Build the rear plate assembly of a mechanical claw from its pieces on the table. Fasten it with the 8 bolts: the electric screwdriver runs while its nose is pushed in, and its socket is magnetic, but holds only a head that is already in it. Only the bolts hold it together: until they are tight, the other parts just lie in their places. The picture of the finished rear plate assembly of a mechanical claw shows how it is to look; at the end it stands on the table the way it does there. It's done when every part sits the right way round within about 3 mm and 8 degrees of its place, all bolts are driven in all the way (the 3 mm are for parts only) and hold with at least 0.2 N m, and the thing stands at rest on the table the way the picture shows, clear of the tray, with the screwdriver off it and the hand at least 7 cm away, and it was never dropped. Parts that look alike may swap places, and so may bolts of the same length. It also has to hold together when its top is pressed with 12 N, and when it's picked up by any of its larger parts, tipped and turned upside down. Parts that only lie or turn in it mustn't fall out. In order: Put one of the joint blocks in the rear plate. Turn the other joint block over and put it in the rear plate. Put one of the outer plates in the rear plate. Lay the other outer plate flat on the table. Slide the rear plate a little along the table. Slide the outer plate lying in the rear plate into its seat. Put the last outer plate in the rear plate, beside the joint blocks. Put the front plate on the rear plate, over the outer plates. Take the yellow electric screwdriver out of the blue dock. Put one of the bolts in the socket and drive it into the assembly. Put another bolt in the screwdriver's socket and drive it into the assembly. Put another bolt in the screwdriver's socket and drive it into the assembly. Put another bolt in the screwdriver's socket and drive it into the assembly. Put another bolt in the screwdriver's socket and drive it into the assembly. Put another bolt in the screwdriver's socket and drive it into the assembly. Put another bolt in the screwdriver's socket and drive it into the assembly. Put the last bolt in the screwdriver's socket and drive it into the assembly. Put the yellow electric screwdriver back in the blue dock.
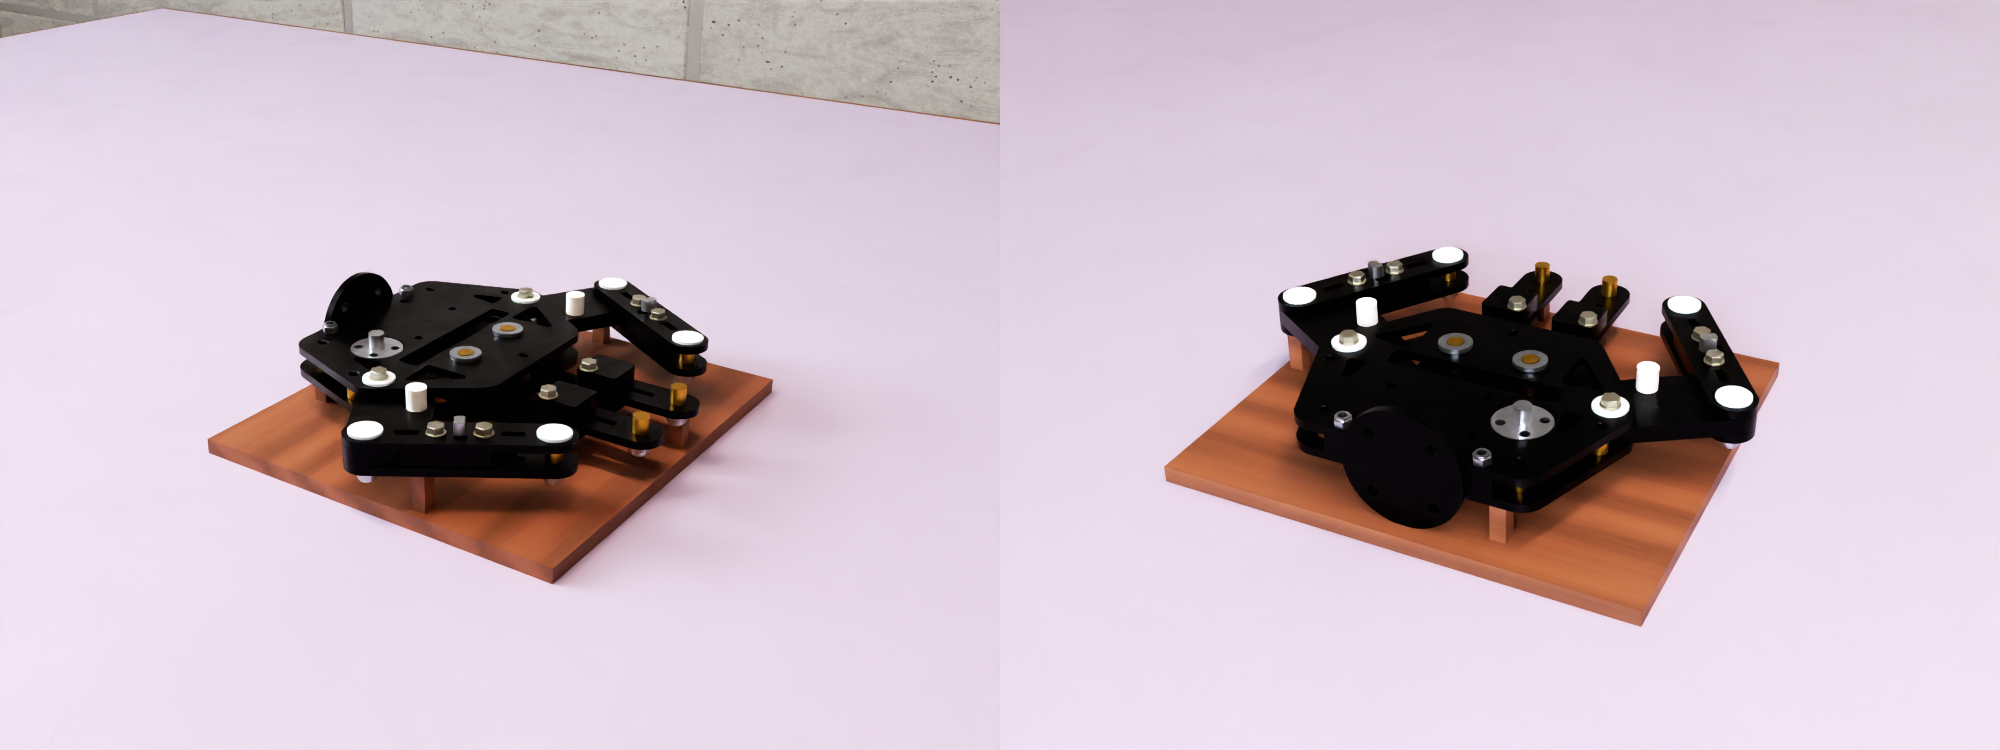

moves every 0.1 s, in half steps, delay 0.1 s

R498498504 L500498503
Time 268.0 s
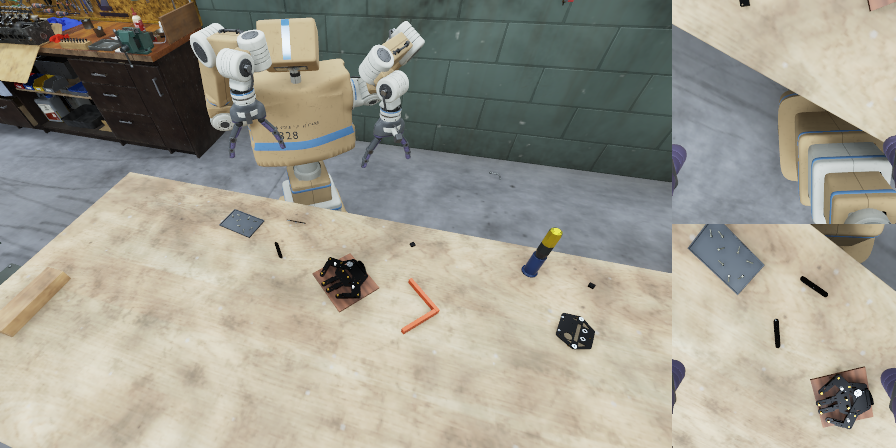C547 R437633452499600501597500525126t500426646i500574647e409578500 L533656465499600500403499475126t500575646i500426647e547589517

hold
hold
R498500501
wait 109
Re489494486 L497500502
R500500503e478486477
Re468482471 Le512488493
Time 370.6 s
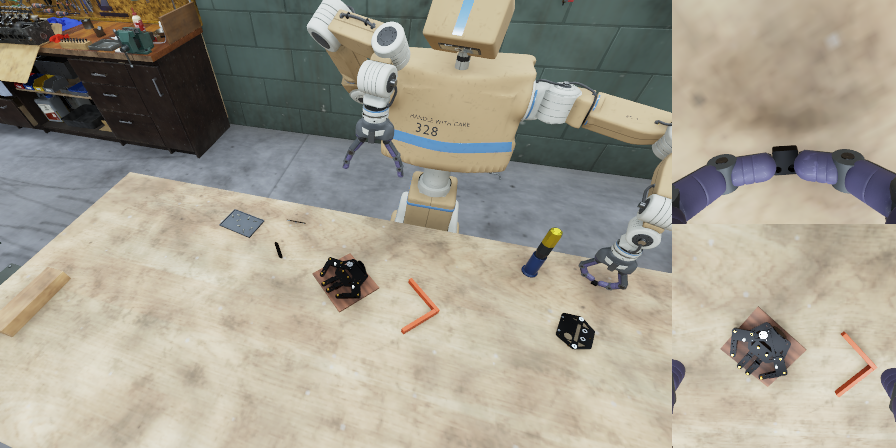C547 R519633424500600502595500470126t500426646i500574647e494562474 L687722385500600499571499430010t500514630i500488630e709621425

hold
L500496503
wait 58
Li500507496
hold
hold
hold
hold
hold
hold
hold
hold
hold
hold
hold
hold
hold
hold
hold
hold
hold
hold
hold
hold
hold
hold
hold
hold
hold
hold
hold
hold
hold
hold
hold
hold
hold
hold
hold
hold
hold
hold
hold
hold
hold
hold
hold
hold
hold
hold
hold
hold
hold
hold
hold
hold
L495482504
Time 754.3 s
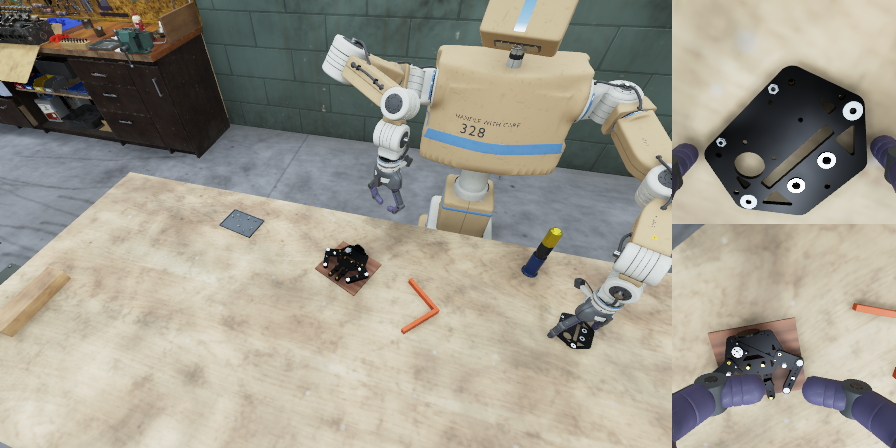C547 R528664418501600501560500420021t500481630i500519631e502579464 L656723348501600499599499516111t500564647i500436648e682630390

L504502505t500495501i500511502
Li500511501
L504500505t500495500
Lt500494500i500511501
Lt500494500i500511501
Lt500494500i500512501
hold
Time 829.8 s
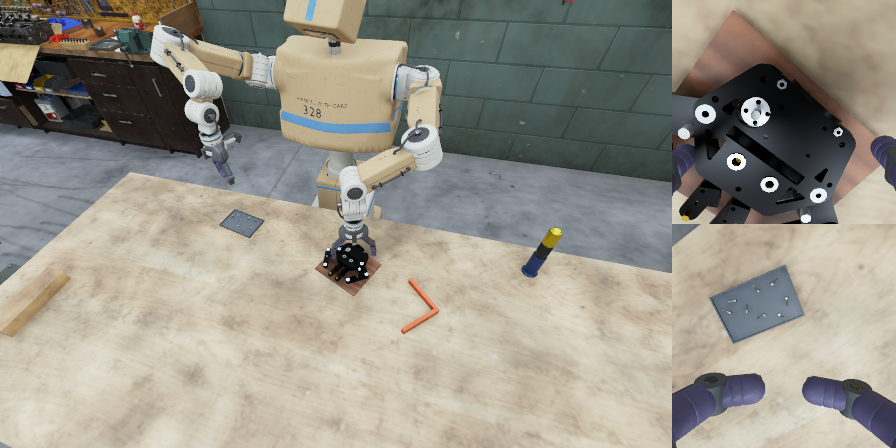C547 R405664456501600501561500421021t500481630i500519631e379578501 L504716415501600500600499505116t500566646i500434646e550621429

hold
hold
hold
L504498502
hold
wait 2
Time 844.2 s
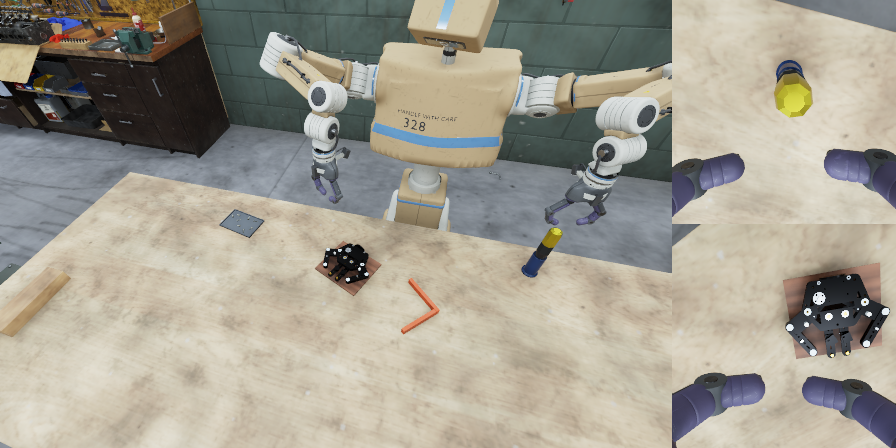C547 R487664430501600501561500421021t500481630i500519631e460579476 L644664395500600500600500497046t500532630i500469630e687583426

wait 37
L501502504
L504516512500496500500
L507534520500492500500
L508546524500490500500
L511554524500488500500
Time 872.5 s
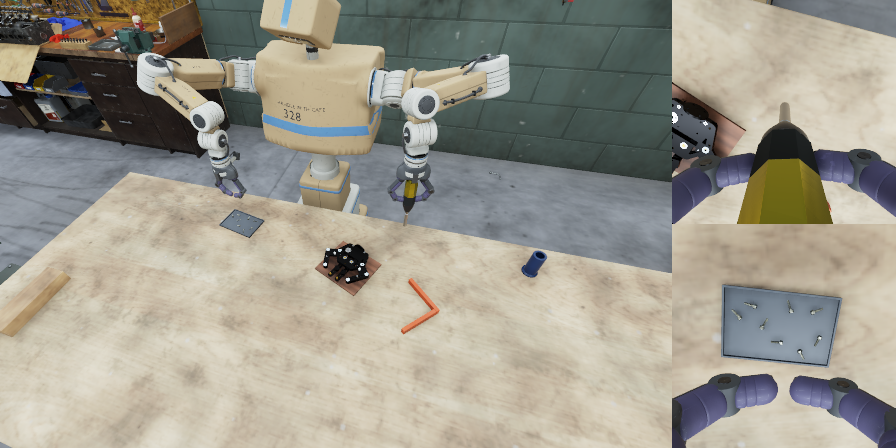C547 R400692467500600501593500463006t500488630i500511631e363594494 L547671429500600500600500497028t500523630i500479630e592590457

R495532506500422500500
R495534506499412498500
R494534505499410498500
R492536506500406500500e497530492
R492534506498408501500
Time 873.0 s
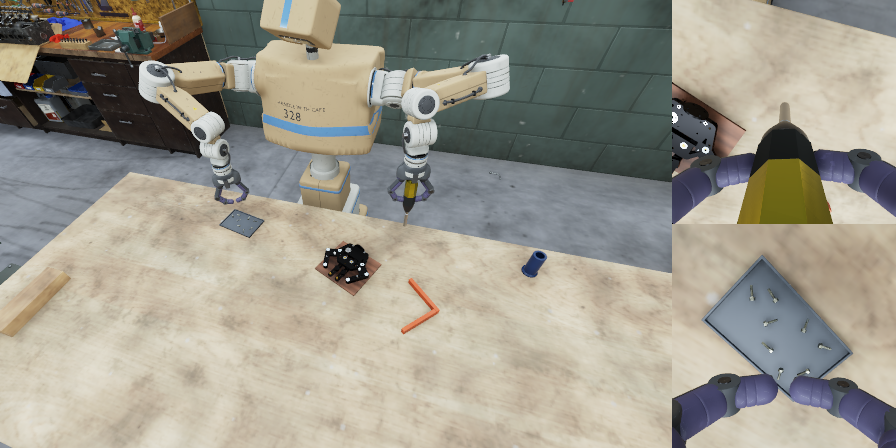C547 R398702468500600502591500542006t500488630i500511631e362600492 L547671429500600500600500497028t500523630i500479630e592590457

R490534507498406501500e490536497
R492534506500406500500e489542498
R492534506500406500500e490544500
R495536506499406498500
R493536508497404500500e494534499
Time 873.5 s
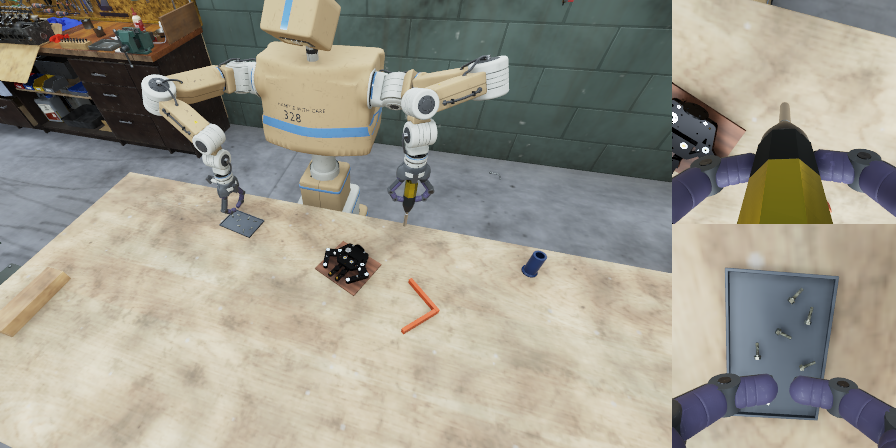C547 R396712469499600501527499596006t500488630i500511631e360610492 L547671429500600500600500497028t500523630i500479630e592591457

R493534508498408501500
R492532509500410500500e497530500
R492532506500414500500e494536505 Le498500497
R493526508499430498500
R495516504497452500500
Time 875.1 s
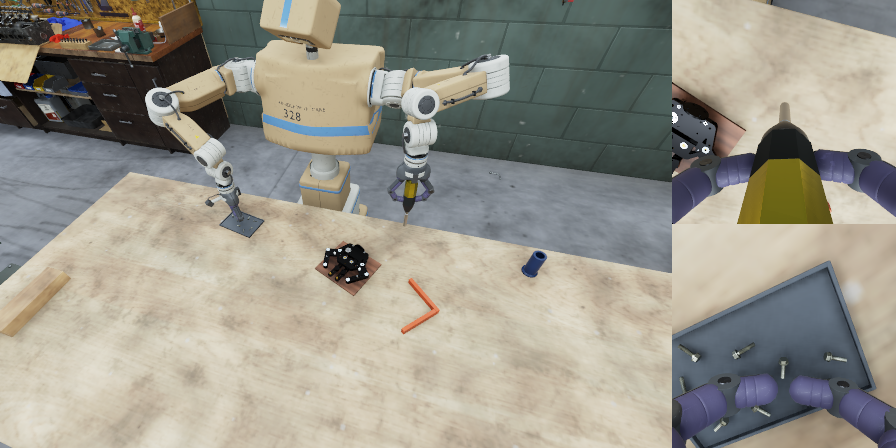C547 R394722470499600500443500582006t500488630i500511631e359618492 L547671429500600500600500497028t500523630i500479630e592590457

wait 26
R500504503500496500500
R498516504498492501500
R498522504498492501500e498528501
R498520504500494500500
R500512503
hold
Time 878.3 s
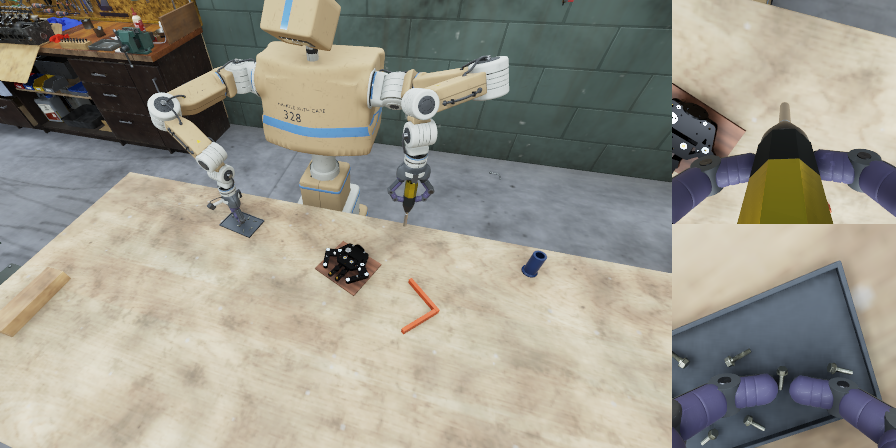C547 R393727470498600499438499579006t500488630i500511631e359623492 L547671429500600500600500497028t500523630i500479630e592591457

R500500503
hold
hold
Ri500501500
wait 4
R500502503
Rt500501499i500498499
Rt500503499i500495498
Rt500504498i500493497
R497502502
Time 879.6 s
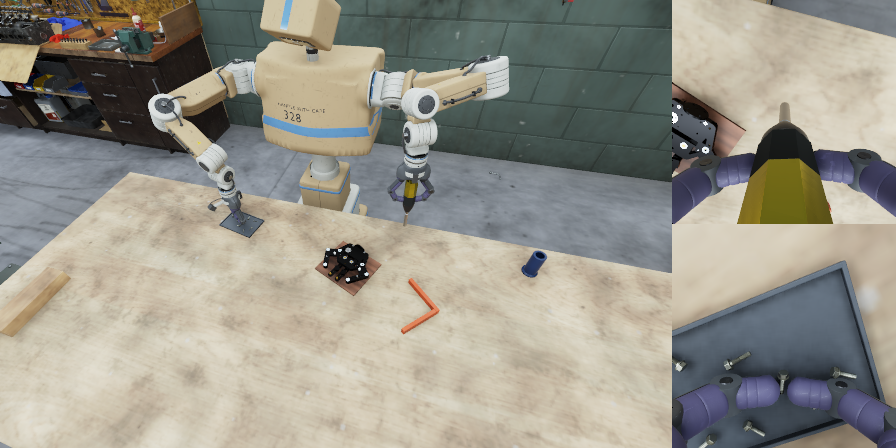C547 R394727470498600499438499579000t500491628i500508628e359623492 L547671429500600500600500497028t500523630i500479630e592591457

Rt500503499i500496498
Rt500498503i500503503
R500502503t500498502i500501502
Rt500500501i500498500
R500502503
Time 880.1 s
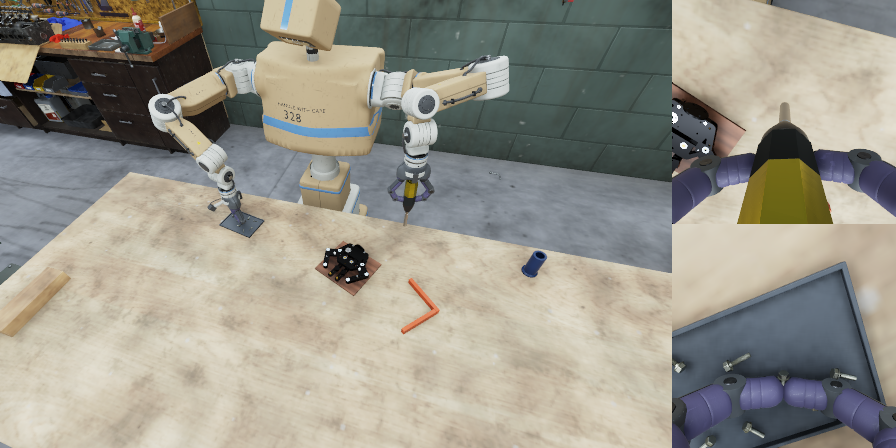C547 R393727470498600499438500579000t500492628i500507628e359623492 L547671429500600500600500497028t500523630i500479630e592591457

Rt500501500i500497499
R500500503
hold
Ri500496499
Rt500502500i500495498
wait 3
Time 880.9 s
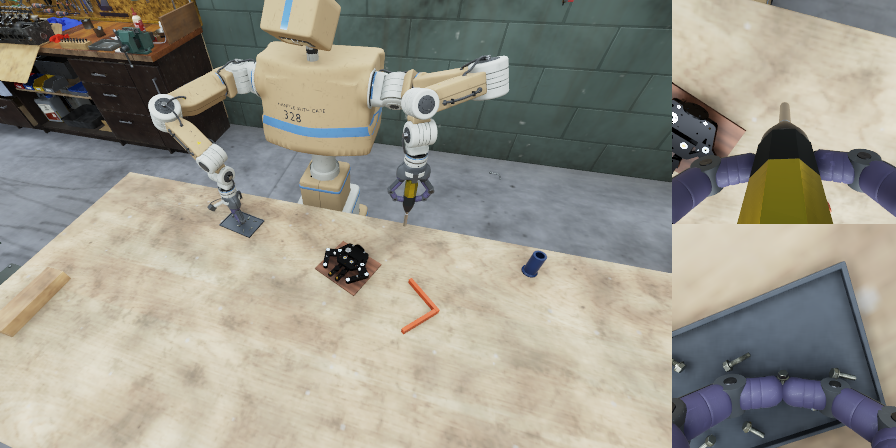C547 R393727470498600499438500579000t500492628i500506629e359623492 L547671429500600500600500497028t500523630i500479630e592591457

Re486544521
hold
Rt500503499
Ri500495498
hold
hold
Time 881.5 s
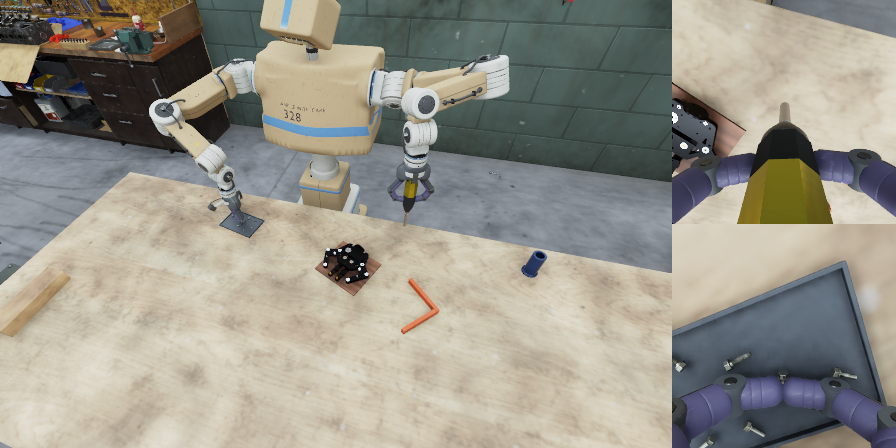C547 R394727470498600499438500579000t500492628i500506629e357628495 L547671429500600500600500497028t500523630i500479630e592591457

hold
hold
Li500524485
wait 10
R498498504
R498492504
R500486503i500495497
R500482500499508498500i500494497 L490496507500500503500
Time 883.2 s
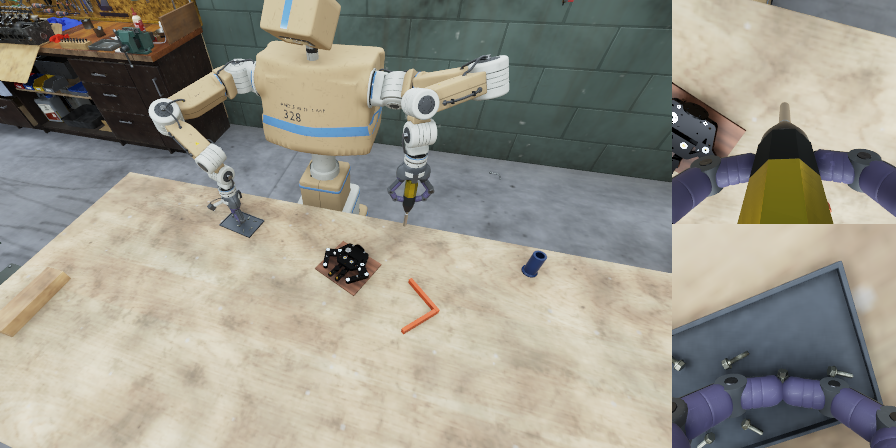C547 R393727470498600499438499579000t500492629i500506629e357628495 L547671429500600500600500497028t500523630i500479630e592591457

R500482500499526498500 L477498512499500508500
R500488500500550500500 L460502520501500514500
R500494500500576500500 L444506525501500522500
R502496499500592500500 L433510528500500527500
R500496500500596500500 L429510528500500527500
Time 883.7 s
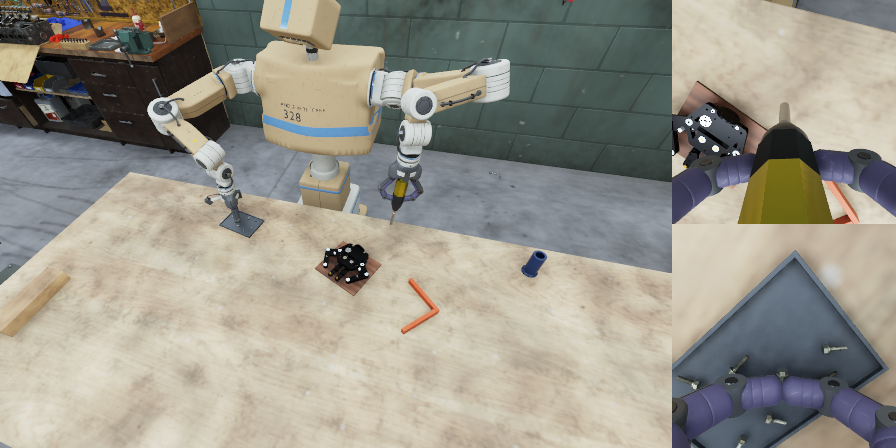C547 R394724470499600500486500599000t500492629i500506630e356628496 L535673433486599500599514497028t500523630i500479630e593594457

R502496499500594500500e503506498 L426510528500500527500
R502496499500596503500 L423510528502500529500
R502496499500598503500 L422514529501500532500
R502496499500596500500e504498495 L424516529500500530500
R502498499499596498500e504492495 L423518530500500530500e490522483
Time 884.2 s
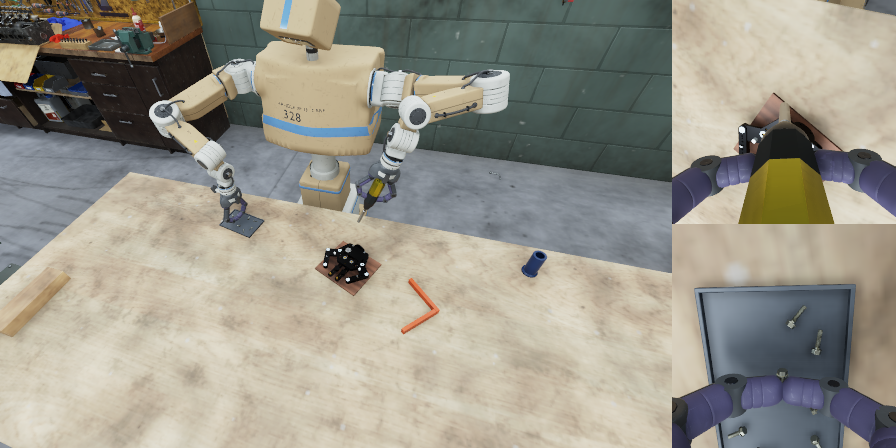C547 R395723469498600501567501575000t500492629i500506630e357630495 L515678440462592500592538497028t500523630i500479630e593600454

R503496500500596500500 L423518530500500530500
R501496502500598500500e504500495 L422522529500500530500
R500498500498598501500e504494492 L423526528502498529500
R502496499498598501500 L423526528502500529500i500523486
R503494498500596500500 L420524527500500530500e468544467
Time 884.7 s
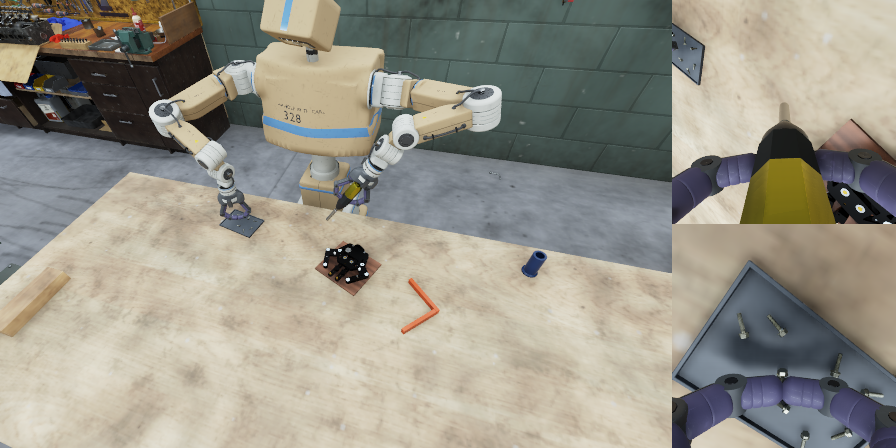C547 R396723469498600501600501505000t500492629i500506630e357629495 L496684446442582501581558498028t500523630i500479630e589607449

R502496499500596500500i500494496e505494494 L419526528500500530500
R500498500500596500500 L420528527499500528500
R501498502500596500500 L420530527499500528500
R502494499500598500500e503498498 L419528528500500530500e453582480
R502498499499596498500e502490496 L419530528500500530500
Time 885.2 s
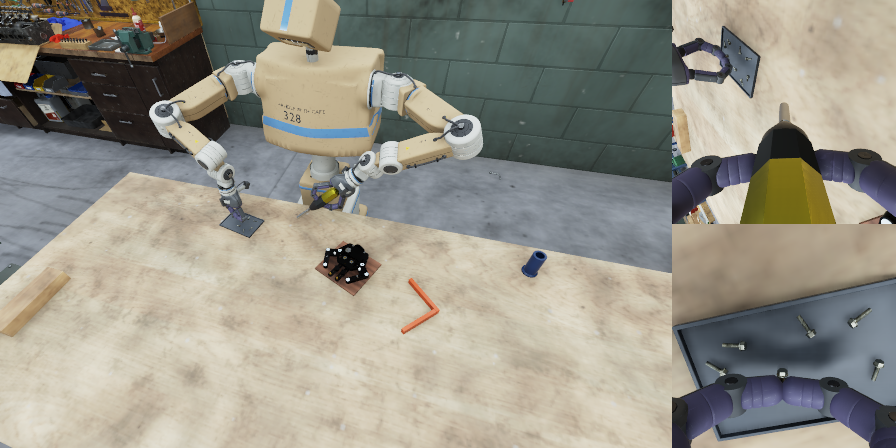C547 R396723467500600502561501421000t500492629i500506630e358629494 L472692453422562502562578498028t500523630i500479630e577627439

R502496499499598496500 L417532530500498530500
R500496500503584490500 L417532530500498527500
R500496500502566483500 L413532530500500527500e434594512
R500498500501540482500 L413530528499500526500
R498498501500518480500 L421528524498500521500
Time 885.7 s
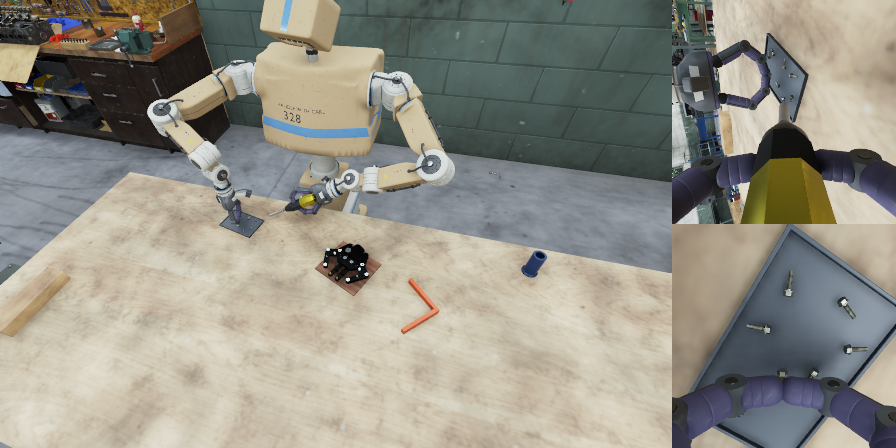C547 R396723466511599501499501400000t500492629i500506630e354630498 L449701460409542502542591499028t500524630i500479630e561651441

R498498501500504480500 L433524518500500513500e435550514
R497498502499500478500 L437518512499500508500
R498498504497498480500 L442516509
R500496503497500480500 L448514507
R500496503500500483500 L454512505
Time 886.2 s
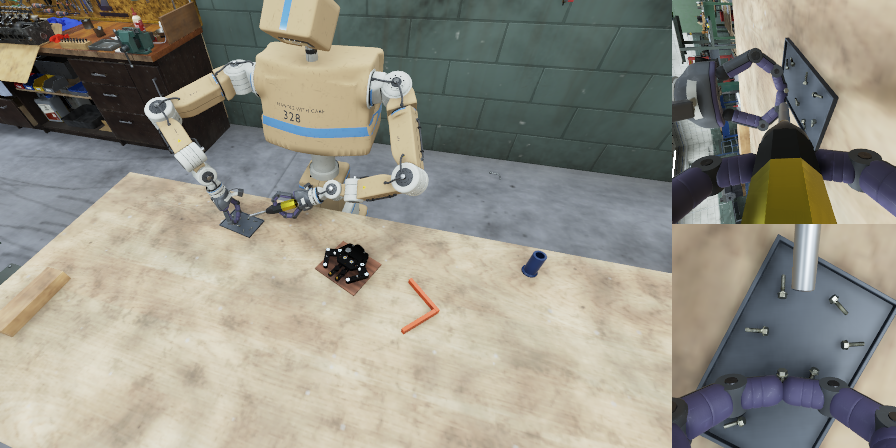C547 R396723466527596500497500400000t500492629i500505630e349631505 L434707463406535502535594499028t500524630i500479630e549660443

R500498500500500487500 L457510502e453508508
R501498502498500491500 L470508500
R503496500499500496500 L488502501
hold
hold
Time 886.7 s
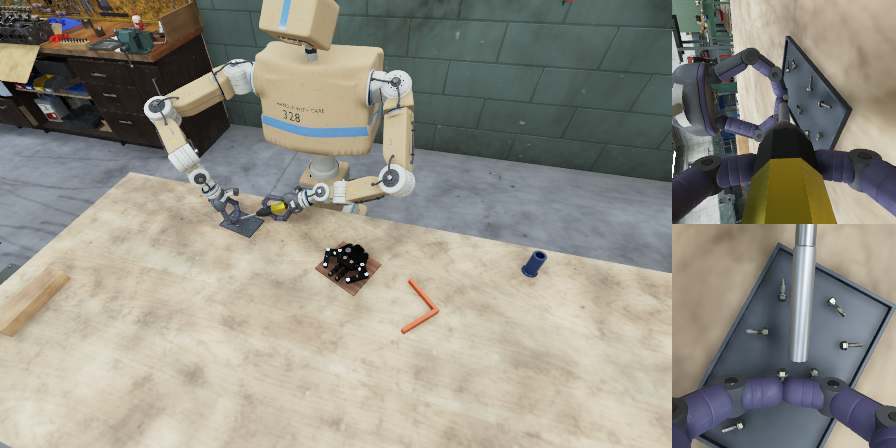C547 R396722466536593499497500400000t500492629i500505630e347632509 L425709463406535502535594499028t500524630i500479630e540663445

hold
hold
hold
R502498503
hold
hold
hold
hold
Lt500484491
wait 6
Li500523487
Rt500503499
hold
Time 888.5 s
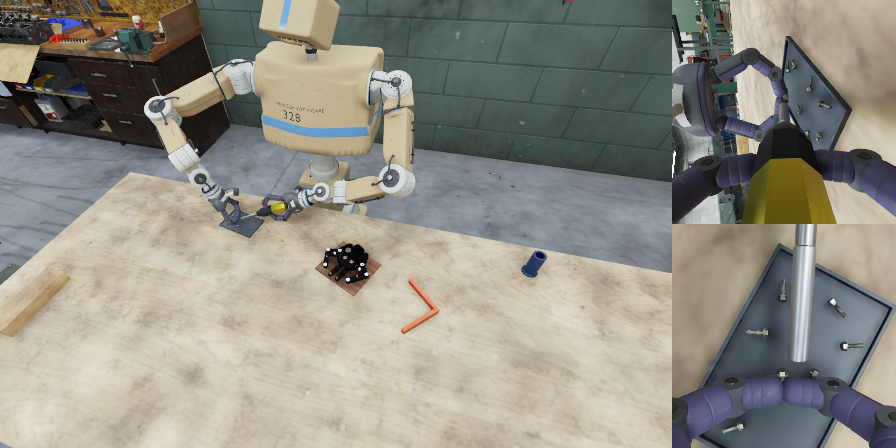C547 R396722466535593499497500400000t500492629i500505630e347632509 L425710463406535502535594498028t500524630i500479630e540663445

hold
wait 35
L502496503
L500498507
Ri500493495 L500500513
L498502511
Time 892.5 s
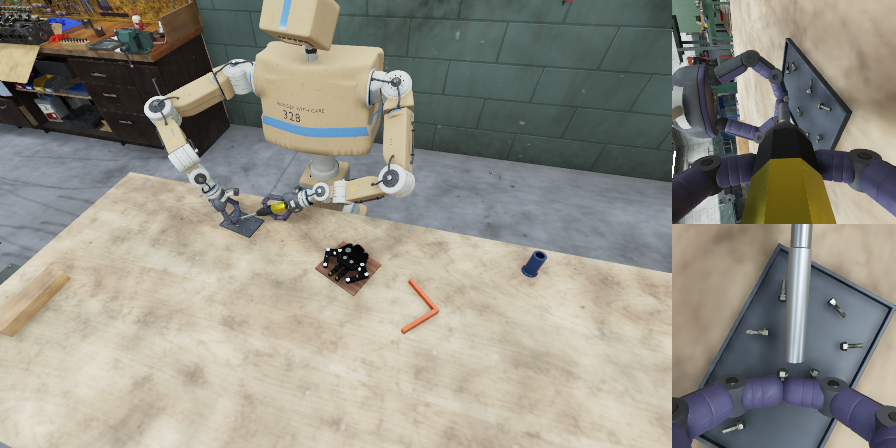C547 R396722466535593499497500400000t500492629i500506630e347632509 L425710464406535502535594498028t500524630i500479630e540663445

R501494502 L498502507
L495500504
L494498502
L496498501
L496498501
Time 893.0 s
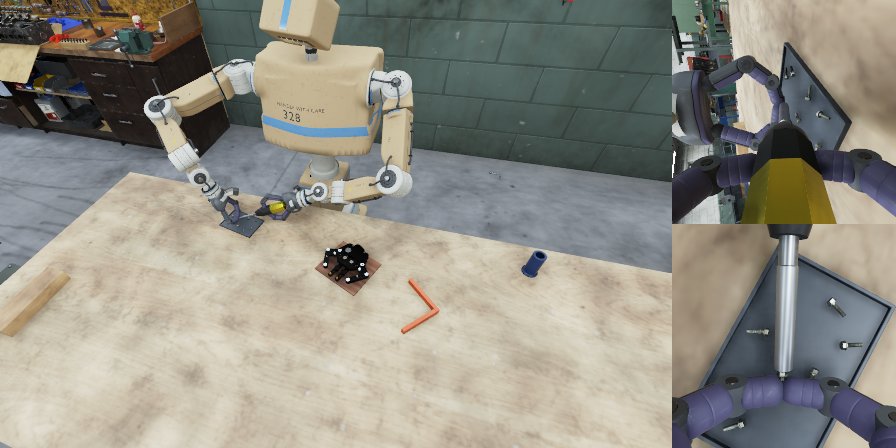C547 R396722466535594499497500400000t500492629i500506630e347632509 L423711465406535502535594498028t500524630i500479630e538664447

L496498501
L496498501
L496498501
R506496501 L494498502i500522488
L492498503
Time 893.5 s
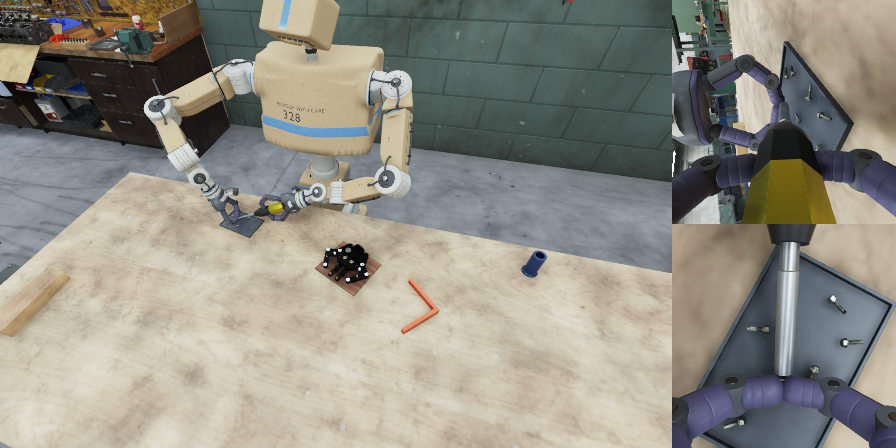C547 R395722466535594499497501400000t500492629i500506630e347632509 L422711465406535502535594498028t500524630i500479629e537665447

L492498503
L492500503
L492500503
hold
hold
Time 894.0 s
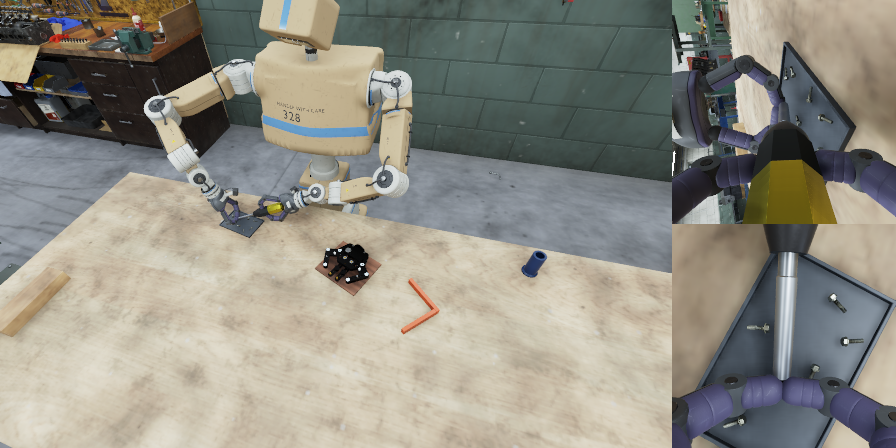C547 R395722466535594499497501400000t500492630i500504628e347632509 L421712465406535501535594498028t500524630i500479629e536665447

Ri500497500
R508498501t500504498i500497499
Ri500496498 L500496503
Rt500504498i500495498 L502494503501500502500
R507494500 L505494504
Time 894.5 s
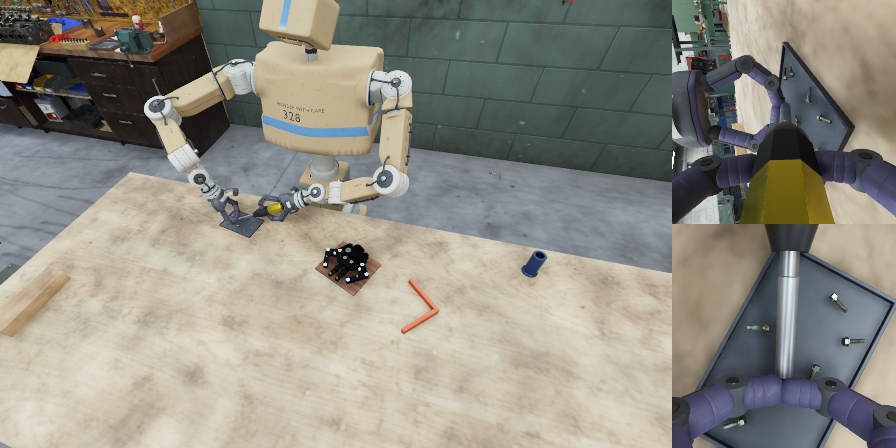C547 R395723466535594499497501400000t500493630i500504629e347632509 L422712465407536501535593499028t500524629i500479629e536665447

L505494504
Rt500504498
Ri500496498 L501494502
Rt500503498i500497498
R501496502 L503496500500500500500
hold
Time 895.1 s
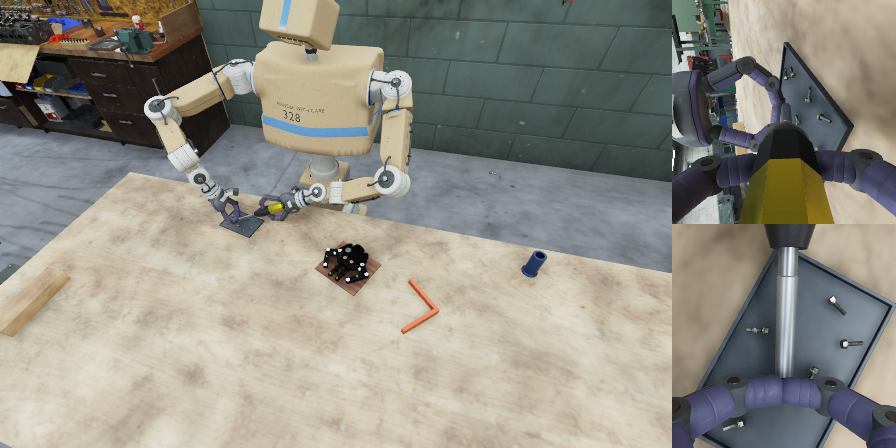C547 R396722466536593499497500400000t500493629i500504629e347632509 L422712465407535501535594499028t500524630i500479630e537665447

Rt500503499
Ri500496498
Rt500504498i500495497
Rt500502498i500496498
hold
Rt500503498
Ri500495497
Ri500496498
Rt500503499
Rt500502499i500497499
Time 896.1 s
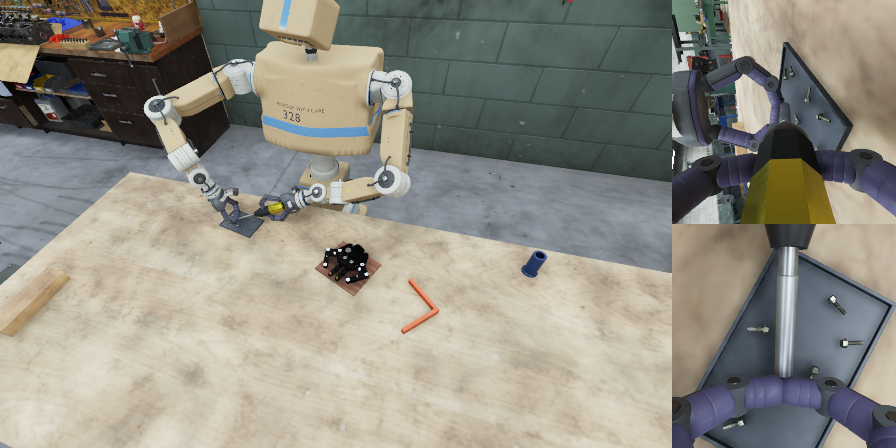C547 R396722466535593499497500400000t500493630i500504630e347632509 L422712465407535501535594499028t500524630i500479630e537665447

hold
Ri500498499
R501498502
R496500501t500501499
R491500502 Lt500483491
R490502503
R490502503
R487502502
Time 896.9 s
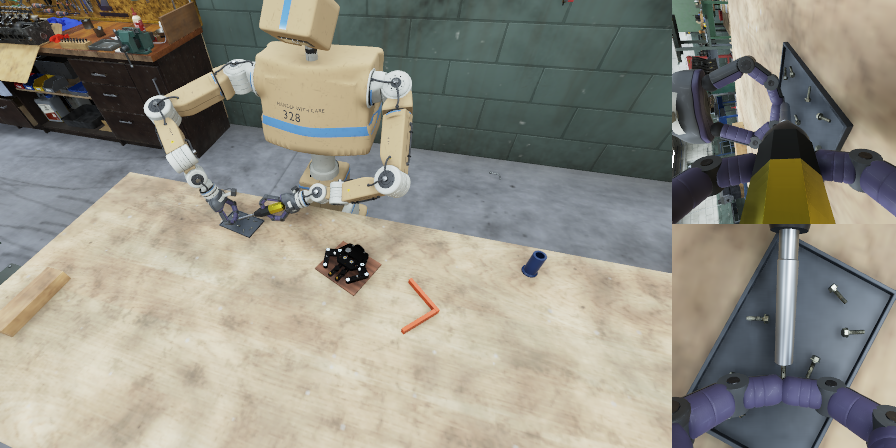C547 R393723466535593499497500400000t500493630i500504630e346632510 L422712465406535501535594499028t500524630i500479630e537665447

R487502502
R491502502
hold
R501498502
hold
